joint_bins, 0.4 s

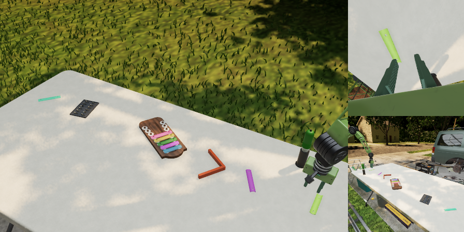R joints -9 62 93 -17 28 -33, 920 106 62, 0 -14 -99, 84 -54 8, 40. Torso joints 791. Base. Camera 1462 1092 1123, 0 -81 -59, -100 -1 1

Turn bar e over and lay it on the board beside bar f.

130 123 158 67 62 182 75 128 128 128 128
